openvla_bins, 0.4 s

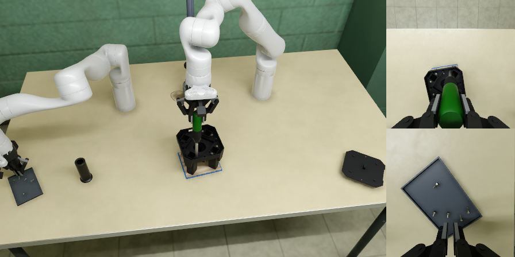R -664 159 1302, 1 63 78, -100 -4 5, 8. L 14 -40 1121, -1 69 73, -99 7 -8, 31. Camera 1121, -1 -68 -73

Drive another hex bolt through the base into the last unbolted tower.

131 136 142 126 135 136 27 128 128 128 128 128 128 62
